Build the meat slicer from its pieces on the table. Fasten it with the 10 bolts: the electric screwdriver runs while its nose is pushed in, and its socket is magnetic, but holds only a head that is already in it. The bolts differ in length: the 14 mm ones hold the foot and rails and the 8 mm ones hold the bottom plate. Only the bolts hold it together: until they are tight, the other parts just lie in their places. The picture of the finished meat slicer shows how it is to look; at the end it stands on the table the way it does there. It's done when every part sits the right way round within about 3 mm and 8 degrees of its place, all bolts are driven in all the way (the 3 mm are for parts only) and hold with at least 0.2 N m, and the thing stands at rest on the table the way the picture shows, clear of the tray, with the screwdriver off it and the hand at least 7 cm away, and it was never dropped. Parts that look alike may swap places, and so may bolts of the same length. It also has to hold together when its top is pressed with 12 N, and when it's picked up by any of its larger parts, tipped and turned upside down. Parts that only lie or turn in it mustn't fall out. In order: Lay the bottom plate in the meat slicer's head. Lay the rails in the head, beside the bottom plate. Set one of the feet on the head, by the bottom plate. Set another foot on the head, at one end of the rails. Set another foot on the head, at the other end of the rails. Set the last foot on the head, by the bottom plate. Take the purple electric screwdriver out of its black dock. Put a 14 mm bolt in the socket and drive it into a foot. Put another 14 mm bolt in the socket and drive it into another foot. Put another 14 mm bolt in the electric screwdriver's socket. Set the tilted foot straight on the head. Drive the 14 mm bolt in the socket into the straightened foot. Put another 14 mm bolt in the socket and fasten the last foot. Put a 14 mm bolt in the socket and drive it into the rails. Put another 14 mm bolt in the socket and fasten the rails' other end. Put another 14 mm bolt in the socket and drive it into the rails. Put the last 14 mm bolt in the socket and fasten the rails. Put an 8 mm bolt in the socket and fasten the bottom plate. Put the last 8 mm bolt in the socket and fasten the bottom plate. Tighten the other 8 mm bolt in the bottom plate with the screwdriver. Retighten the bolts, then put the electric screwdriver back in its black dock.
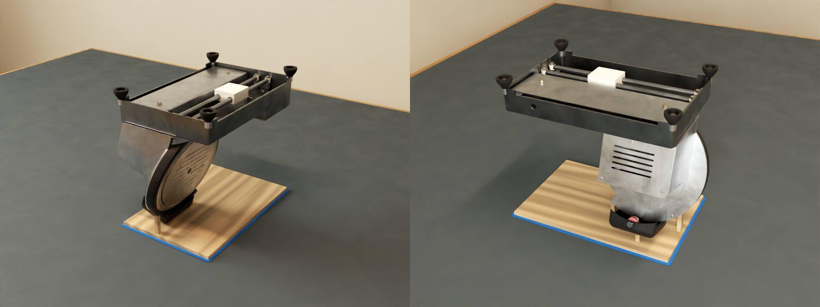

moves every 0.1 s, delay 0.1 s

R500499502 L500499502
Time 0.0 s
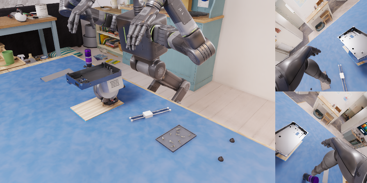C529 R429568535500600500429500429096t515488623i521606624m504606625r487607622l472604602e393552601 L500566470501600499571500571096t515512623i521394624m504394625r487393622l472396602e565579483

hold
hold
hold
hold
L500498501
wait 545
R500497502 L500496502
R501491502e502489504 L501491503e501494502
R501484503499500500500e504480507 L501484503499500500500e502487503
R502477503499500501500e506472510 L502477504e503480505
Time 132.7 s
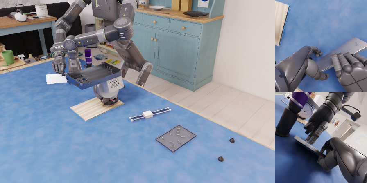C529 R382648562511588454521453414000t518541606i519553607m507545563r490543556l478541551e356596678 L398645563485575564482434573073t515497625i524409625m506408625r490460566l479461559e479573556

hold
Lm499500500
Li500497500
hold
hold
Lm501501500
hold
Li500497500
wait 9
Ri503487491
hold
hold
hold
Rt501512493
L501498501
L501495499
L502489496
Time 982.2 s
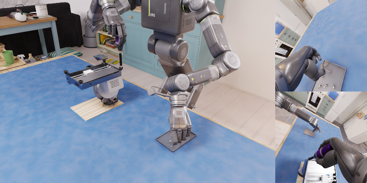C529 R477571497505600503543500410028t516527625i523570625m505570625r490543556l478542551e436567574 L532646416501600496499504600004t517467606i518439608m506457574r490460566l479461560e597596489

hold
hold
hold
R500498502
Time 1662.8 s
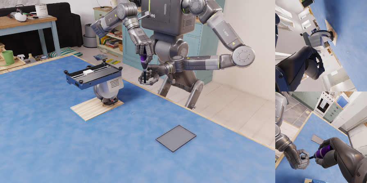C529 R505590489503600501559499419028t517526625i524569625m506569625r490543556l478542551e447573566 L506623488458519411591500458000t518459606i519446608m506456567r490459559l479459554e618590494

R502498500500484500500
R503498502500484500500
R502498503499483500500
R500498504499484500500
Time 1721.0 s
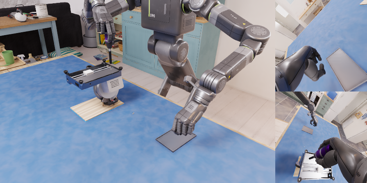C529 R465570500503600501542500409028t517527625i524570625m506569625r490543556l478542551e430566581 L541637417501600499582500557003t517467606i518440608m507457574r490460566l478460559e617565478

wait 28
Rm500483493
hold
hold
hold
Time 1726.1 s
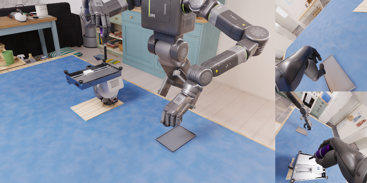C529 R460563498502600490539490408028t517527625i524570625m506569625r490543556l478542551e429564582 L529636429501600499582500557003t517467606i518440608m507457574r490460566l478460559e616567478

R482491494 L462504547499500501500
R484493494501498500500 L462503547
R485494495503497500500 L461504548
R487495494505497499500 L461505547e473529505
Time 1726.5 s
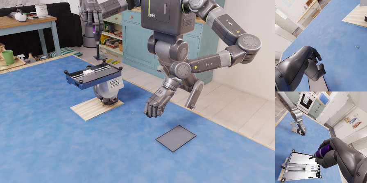C529 R452560495501599487539488409028t517527625i524570625m506569625r490543556l478542551e428562582 L514638447499600498582502557003t517467606i518440608m507457574r490460566l478460559e610577479

R488496494507498499500 L461506547500499501500
R490497494508499499500 L465507543
R493497495507499500500 L470509538499500501500
R495497497505499500500 L478510528
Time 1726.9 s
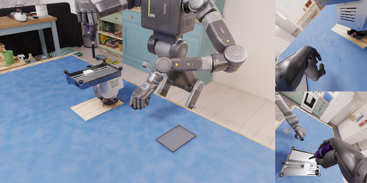C529 R447559492503600496542495410028t517527625i524570625m506569625r490543556l478542551e429556578 L499641465498600498582503558003t517467606i518440608m507457574r490460566l478460559e599589482

R497497498504500500500 L485511520
R498498500502500500500 L492511511
L497509505
Rt502532488 L500505502
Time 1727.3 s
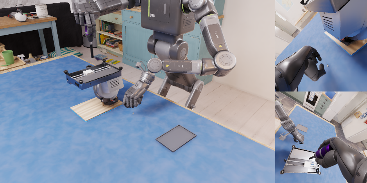C529 R446559490503600502543501410028t517527625i524570625m506569625r490543556l478542551e431553575 L492646473498600497582503557003t517467606i518440608m507457574r490460566l478460559e592595486

hold
hold
L500498500
hold
hold
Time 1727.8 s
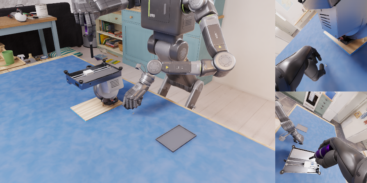C529 R446559490503600502543501410028t517527625i524570625m506569625r490543556l478542551e431553575 L492647473498600497582503557003t517467606i518440608m507457574r490460566l478460559e592596486

hold
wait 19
L499500501499500501500
L498501502497500504500
L496503502495500508500
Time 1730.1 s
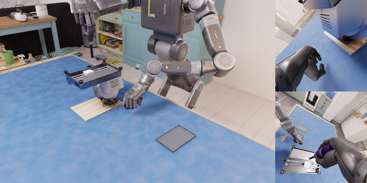C529 R446559490503600502543500410028t517527625i524570625m506569625r490543556l478542551e431553575 L491648473497600496582505557003t517467606i518440608m507457574r490460566l478460559e592596486

L493505503492500512500
L492507502491500513500
L493508503491500512500e506512516
L496508502494500508500
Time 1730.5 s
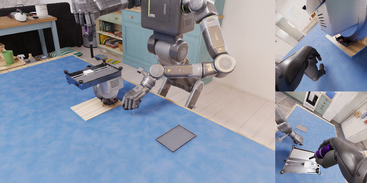C529 R446559491503600502543500410028t517527625i524570625m506569625r490543556l478542551e431553575 L488650473482597486580523556003t517467606i518440608m507457574r490460566l478460559e595600492

L498509502497500504500
L501508502
L503505501
R501497501 L506504500
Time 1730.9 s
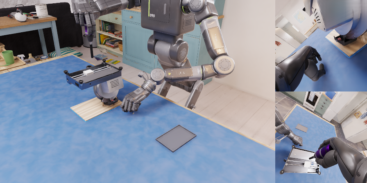C529 R446559490503600502543500410028t517527625i524570625m506569625r490543556l478542551e431553575 L487654473477596482578529555003t517467606i518440608m507457574r490460566l478460559e596602495

L508503499
L508501498
L508499495
L506499493
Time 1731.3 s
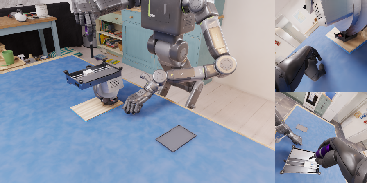C529 R446559490503600502543500410028t517527625i524570625m506569625r490543556l478542551e431553574 L490655472477596482578529555003t517467606i518440608m507457574r490460566l478460559e598602496

L504499492
L500499492
R500498502 L498497492
L497494494
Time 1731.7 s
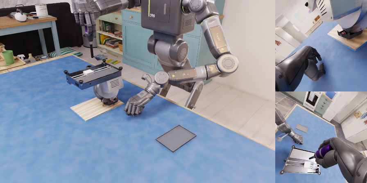C529 R446559490503600502543501410028t517527625i524570625m506569625r490543556l478542551e431553574 L491655469477596482578529555003t517467606i518440608m507457574r490460566l478460559e600600494

L499490498501501499500
L500487502503503495500
L500484504507506489500
L500484505509507485500
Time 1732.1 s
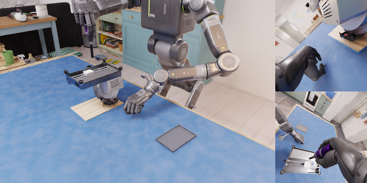C529 R446559490503600502543501410028t517527625i524570625m506569625r490543556l478542551e431553574 L491652468481597486581524554003t517467606i518440608m507457574r490460566l478460559e599598491

L501486505508507485500
R500498502500500499500 L501490505506506489500
hold
L500497502
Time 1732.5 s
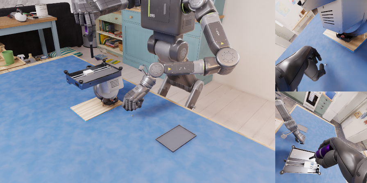C529 R446559490504600502543500410028t517527625i524570625m506569625r490543556l478542551e431553574 L492647470497600496588504548003t517467606i518440608m507457574r490460566l478460559e594590482

hold
hold
hold
Ri499485496
hold
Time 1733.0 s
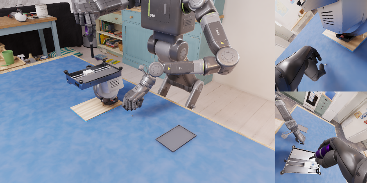C529 R446559490504600502543500410028t517527625i524570625m506569625r490543556l478542551e431553574 L492647470497600497588504548003t517467606i518440608m507457574r490460566l478460559e593590481

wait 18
Ri497485496
hold
hold
hold
hold
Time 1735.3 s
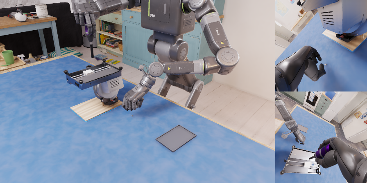C529 R446559490504600502543500410028t517527625i524570625m507569625r490543556l478542551e431553574 L492647470497600497588504548003t517467606i518440608m507457574r490460566l478460559e593590481

hold
Rt503533488
hold
hold
Rt503533487
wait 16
L500499501
L500502501500502500500
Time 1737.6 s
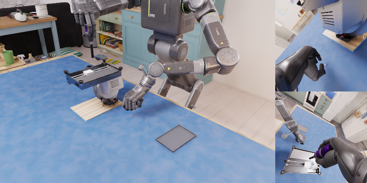C529 R446559490504600502543500410028t517527625i524570625m507569625r490543556l478542551e431553574 L492647470497600497588504548003t517467606i518440608m507457574r490460566l478460559e593590481

L499505501500504500500
L499509501500506500500
L499512501500506500500
L499512501500507500500
